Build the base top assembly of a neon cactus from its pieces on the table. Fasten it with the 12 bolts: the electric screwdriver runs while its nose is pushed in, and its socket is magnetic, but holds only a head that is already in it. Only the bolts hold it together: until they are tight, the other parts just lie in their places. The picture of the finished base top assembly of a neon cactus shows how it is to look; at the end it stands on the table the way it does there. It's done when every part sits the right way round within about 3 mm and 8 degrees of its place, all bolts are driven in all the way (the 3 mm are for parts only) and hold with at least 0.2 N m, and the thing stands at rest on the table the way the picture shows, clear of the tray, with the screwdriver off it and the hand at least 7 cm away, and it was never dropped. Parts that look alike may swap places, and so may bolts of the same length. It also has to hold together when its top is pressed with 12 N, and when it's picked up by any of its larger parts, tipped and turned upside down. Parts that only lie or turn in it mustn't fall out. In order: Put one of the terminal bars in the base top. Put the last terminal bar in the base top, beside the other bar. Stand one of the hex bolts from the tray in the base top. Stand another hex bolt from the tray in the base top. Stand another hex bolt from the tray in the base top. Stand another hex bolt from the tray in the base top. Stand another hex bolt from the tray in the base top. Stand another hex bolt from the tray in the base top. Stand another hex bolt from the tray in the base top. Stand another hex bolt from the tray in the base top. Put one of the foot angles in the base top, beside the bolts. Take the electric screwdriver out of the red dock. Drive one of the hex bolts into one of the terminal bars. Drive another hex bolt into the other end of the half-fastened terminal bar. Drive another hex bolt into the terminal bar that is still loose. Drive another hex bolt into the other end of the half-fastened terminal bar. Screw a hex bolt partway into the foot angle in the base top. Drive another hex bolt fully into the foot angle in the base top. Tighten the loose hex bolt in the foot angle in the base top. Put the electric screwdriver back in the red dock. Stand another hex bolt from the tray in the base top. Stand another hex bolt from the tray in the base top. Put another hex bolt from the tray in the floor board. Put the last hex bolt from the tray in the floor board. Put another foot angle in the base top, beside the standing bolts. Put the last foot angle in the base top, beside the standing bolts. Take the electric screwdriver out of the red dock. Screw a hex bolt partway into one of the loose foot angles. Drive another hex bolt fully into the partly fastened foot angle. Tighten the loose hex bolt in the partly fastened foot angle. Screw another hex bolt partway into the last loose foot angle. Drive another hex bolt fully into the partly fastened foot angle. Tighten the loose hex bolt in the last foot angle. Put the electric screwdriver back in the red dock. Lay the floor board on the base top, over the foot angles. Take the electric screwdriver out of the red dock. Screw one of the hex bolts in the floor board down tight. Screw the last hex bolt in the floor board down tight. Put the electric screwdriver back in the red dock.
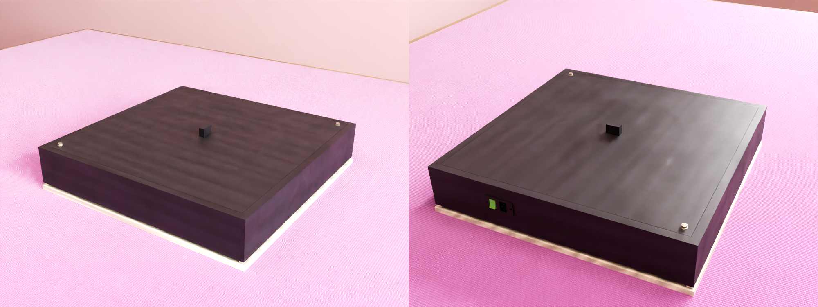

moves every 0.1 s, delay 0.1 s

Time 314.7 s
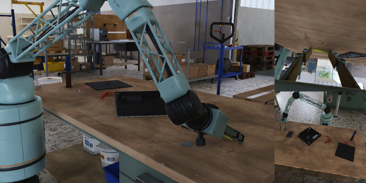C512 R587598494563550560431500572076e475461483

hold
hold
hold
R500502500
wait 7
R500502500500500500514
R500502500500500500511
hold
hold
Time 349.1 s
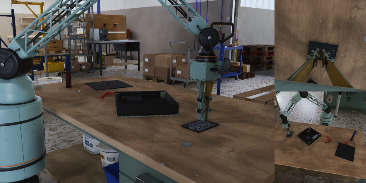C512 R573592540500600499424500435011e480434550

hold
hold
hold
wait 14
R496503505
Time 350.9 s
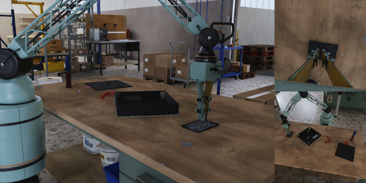C512 R573592540500600499424500435011e480434550

R490507512
R488510514
R491512510500499500500
R495512505
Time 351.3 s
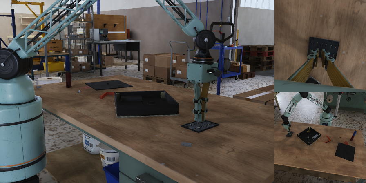C512 R569595544500600499424500435011e480433553

R498509502
R500504500
hold
hold
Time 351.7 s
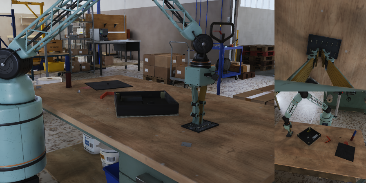C512 R568598545500600499425500434011e481434553

R500501500
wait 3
R500501500500500500494
R500501500500500500494
R500501500500500500494
R500501500500500500490
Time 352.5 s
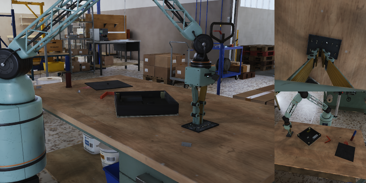C512 R568598545500600500425500434007e481434552

hold
hold
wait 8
R500496500
R500488500
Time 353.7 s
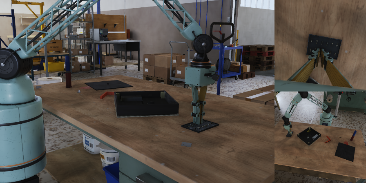C512 R568598545500600500425500434006e481434553

R499476501
R496465503500499500500
R488466512500495501500
R478474524500490501500
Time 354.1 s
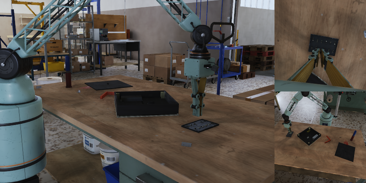C512 R566585547501600500427501432006e474426554

R470484534500487501500
R466489538500485501500
R467494538500484502500
R467496537501485502500
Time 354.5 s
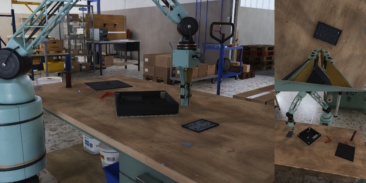C512 R552580563502600499443500418006e464416563

R466495537501485502500
R466492538501485502500
R467492538501485502500
R467494539501484502500
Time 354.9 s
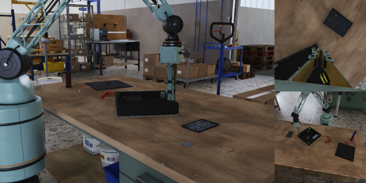C512 R538577579502600499463500407006e454408572

R467495539501484502500
R467495538501485502500
R467495538501485502500
R467497539501485502500
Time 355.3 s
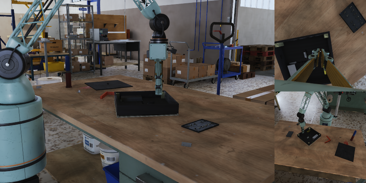C512 R523575595502600499486499401006e445402581

R468503538501485502500
R470511536502486502500
R478523527502490502500
R488531515502494501500
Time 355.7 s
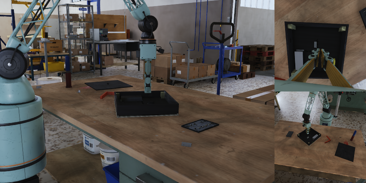C512 R511579610501600499506499400006e441401590

R495530506502497501500
R499522503
R500512501
hold
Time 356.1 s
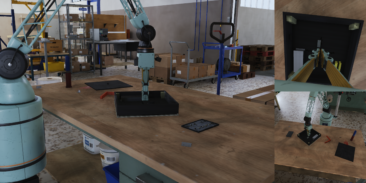C512 R510589612500600500508500400006e447406592

hold
hold
hold
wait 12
R499504500
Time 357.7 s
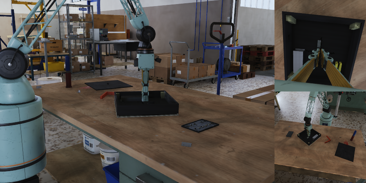C512 R510589612500600500508500400006e447406592

R499510500
R499512500
R499510500
R499505500
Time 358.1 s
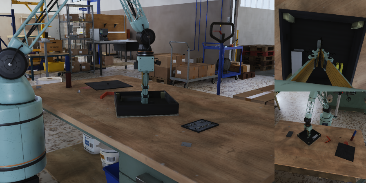C512 R509593612500600500508500400006e450408593

R500502500
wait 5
R500500500500500500514
R500500500500500500506
hold
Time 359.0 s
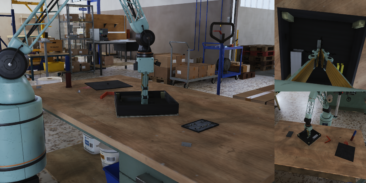C512 R509594612500600500508500400006e450408593

hold
hold
hold
hold
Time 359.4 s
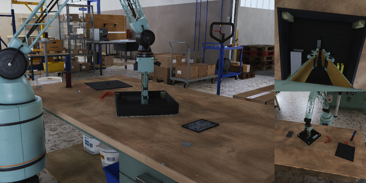C512 R509594612500600500508500400012e450408593

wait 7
R500497500
R500490500
R501480499
R503470497500501500500
R508468490500503500503
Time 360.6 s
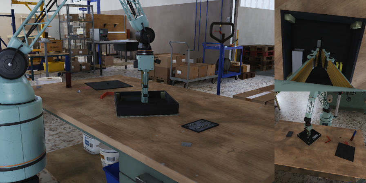C512 R510588612500600500508500400012e445404591

R518475477499507501500
R527486465500511501500
R531494460500513501500
R532499459500513500496
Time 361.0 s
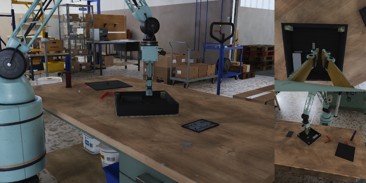C512 R518578601500600501496501400015e445403582

R534503459499513500500
R533503458498514500500
R532504458498513499500
R531504458499513499500
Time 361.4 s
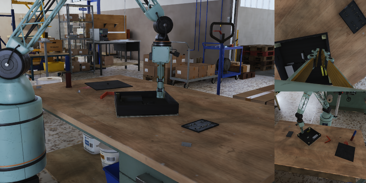C512 R532578583499600501476501403011e454408572

R533504458499513499500
R533504460498513499500
R532504460498513498500
R531504459498513498500
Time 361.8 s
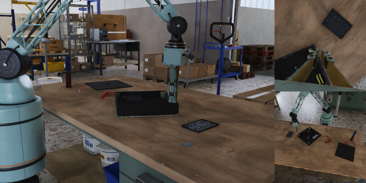C512 R546579566498600501458500409011e462415563

R532503457499513498500
R532503457499513499500
R532503457498513499500
R531505459498513499500
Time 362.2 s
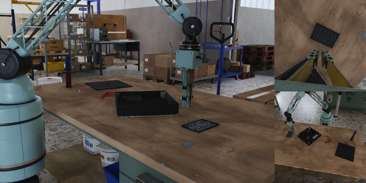C512 R560580547499600501441500419011e470423553

R532507459499513498500
R529512462499512498500
R523520470498509498500
R515524481498506498500
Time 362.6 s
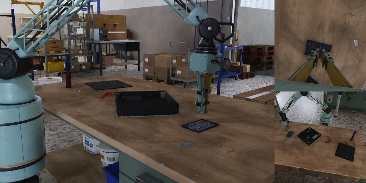C512 R572584531499600501427500431011e479433544

R507522491
R501515498
hold
R499502501
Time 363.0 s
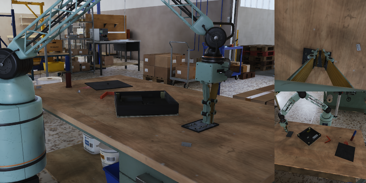C512 R575592527499600500425500434011e482437542

hold
R500500500500500500500
hold
hold
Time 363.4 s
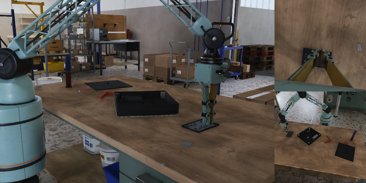C512 R575592527500600500425500434011e482437542

hold
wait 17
R498502503500500500504
R493506509
R490509513
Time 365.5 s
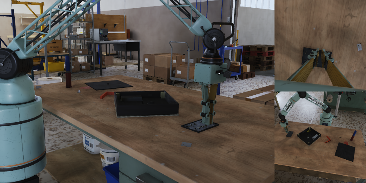C512 R574593529500600500425500434014e481436543

R491511510
R495511505500501500497
R498509502
R500506501
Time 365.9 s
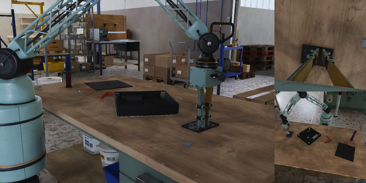C512 R571598532500600500424500435013e482437545

hold
hold
hold
hold
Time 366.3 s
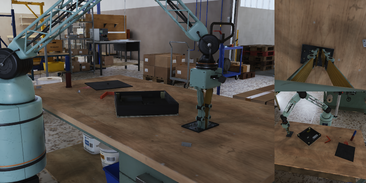C512 R571598532500600500424500435012e482437545

hold
hold
hold
hold
hold
hold
hold
R500501500500500500494
R500501500500500500494
R500501500500500500494
R500501500500500500495
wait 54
R500496500
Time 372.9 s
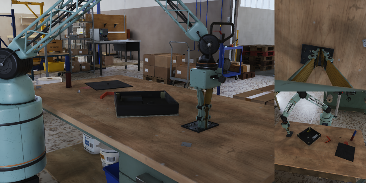C512 R571598532500600500424500435006e482437545

R501488500
R497478505500498500500
R490471514500495500500
R480473525500492500500
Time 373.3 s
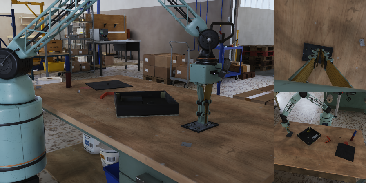C512 R569590535501600500427500432006e478431547

R472481535500488501500
R467490540500485501500
R464492541500484501500
R463492541500485501500
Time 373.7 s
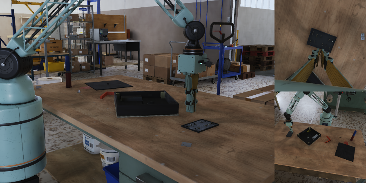C512 R556584551502600499442500418006e468420556

R465493541501485502500
R465494541501485502500
R464494541501485502500
R463493542501484502500
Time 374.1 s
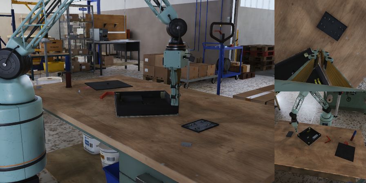C512 R541581569502600499462500408006e458411567

R465493541501484502500
R466493541501485502500
R466492541501485502500
R465492542501485502500
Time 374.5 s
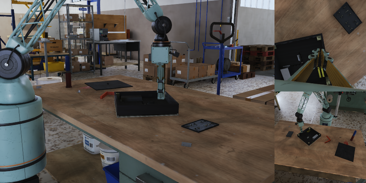C512 R526577586502600499485499401006e447404576

R465494541501485502500
R466499541501485502500
R465505541501485502500
R471515535501487502500
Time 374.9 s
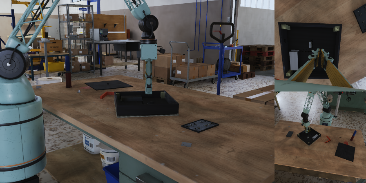C512 R510577604502600498507498400006e439399586

R481526523502492502500
R491530512502496502500
R497525504
R500515501
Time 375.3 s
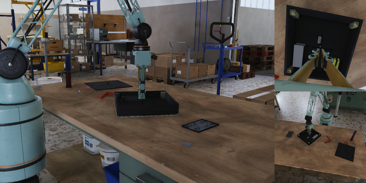C512 R505588611501600499515499401006e444404592

hold
hold
hold
hold
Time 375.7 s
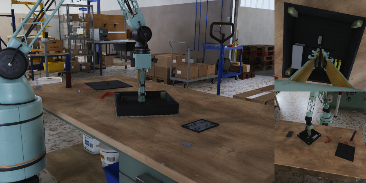C512 R505589611500600500515500401006e445404592

hold
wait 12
R500504501
R499509501
R500511501
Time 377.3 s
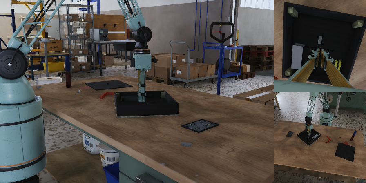C512 R505591611500600500515500401006e446406593

R500509500
R500506500
hold
hold
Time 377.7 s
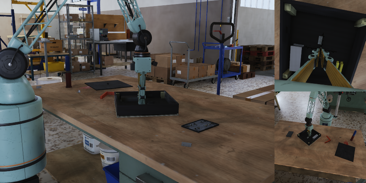C512 R505594611500600500515500401006e448407593

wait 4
R500500501500500500506
hold
R500500500
hold
hold
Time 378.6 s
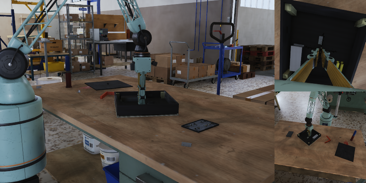C512 R505594611500600500515500401013e448407593

hold
hold
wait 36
R500496500
R500489500
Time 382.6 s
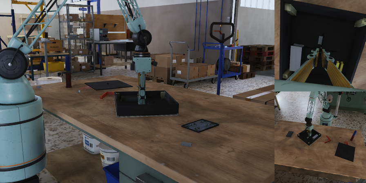C512 R505593611500600500515500401012e448407593

R501479498
R503468496500501500500
R510465489500504500503
R522475475500509501500
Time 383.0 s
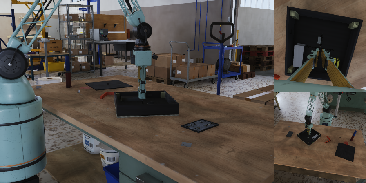C512 R507581609501600500513500401012e440400589

R532489463500514501500
R535499459500515501497
R535503459499515500500
R536504459499515500500
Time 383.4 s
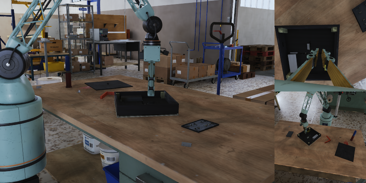C512 R521578593499600501492501400010e447403579

R535503459499515499500
R535504458499515499500
R535504458498515499500
R534505458498515499500
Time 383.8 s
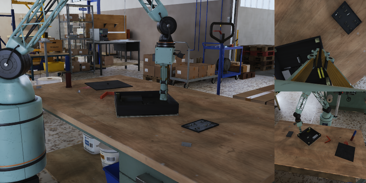C512 R536579575499600501470501405011e456409569

R535505459498516498500
R535505458498516498500
R535504459499515499500
R534503458499515499500
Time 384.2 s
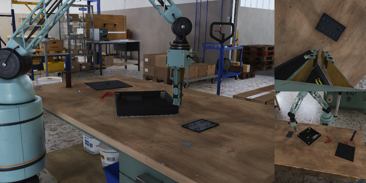C512 R551580558499600501449500414011e465417559

R533504459498515498500
R533506461498515498500
R529512466499513498500
R522519472499510498500
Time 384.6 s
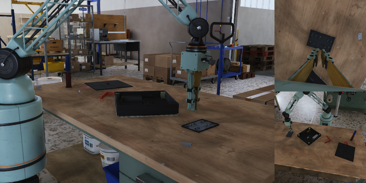C512 R564583541499600501431500427011e473426550

R515522481498507498500
R509522491
R503516497
R500508500
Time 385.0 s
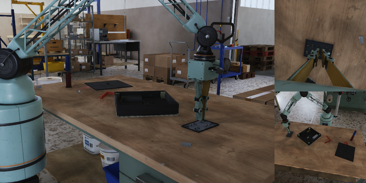C512 R569591536499600500427500432011e479432547

hold
hold
hold
hold
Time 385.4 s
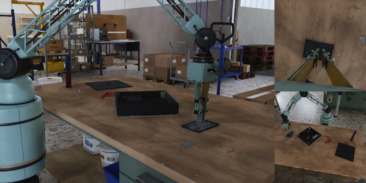C512 R569592536500600500427500432011e478432548

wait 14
R498504503500499500500
R494509508500497500500
R493512509500496500500
R495511506
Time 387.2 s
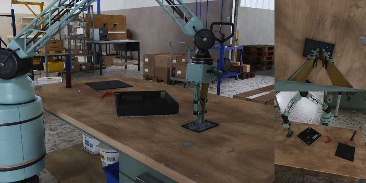C512 R567595538500600500429500430011e479432549

R497510502
R499507500
R500504500
hold
